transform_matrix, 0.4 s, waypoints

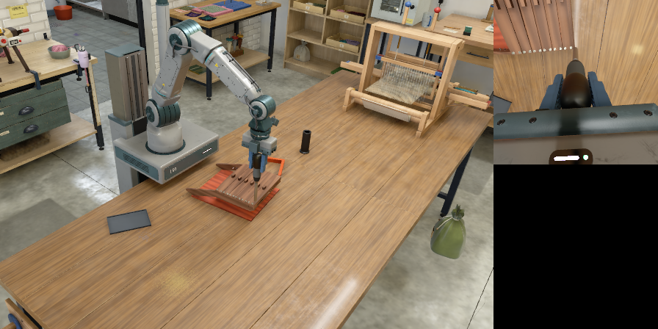R 543 -12 1008, 1 -5 -100, 99 13 1, 34. Base. Camera 1274 -1060 1863, -50 67 -55, 78 62 4
matrix: -0.134 0.991 0.013 0.543 0.990 0.134 -0.048 -0.012 -0.049 0.006 -0.999 1.008; gripper: 0.034
base: 0.000 0.000 0.000

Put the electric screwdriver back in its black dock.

matrix: -0.143 0.990 0.009 0.513 0.989 0.143 -0.043 0.127 -0.044 0.003 -0.999 1.037; gripper: 0.024
